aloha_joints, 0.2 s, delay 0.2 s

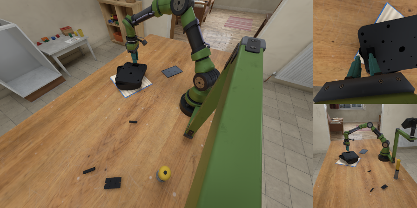R joints 29 41 28 78 -42 78 -39, 493 -101 114, 0 0 -100, -31 95 0, 25. Camera 16 436 537, 29 -51 -81, -87 -49 0
[0.509, 0.713, 0.489, 1.364, -0.732, 1.357, -0.674, 0.27]

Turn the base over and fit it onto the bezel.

[0.507, 0.742, 0.480, 1.398, -0.723, 1.284, -0.635, 0.27]
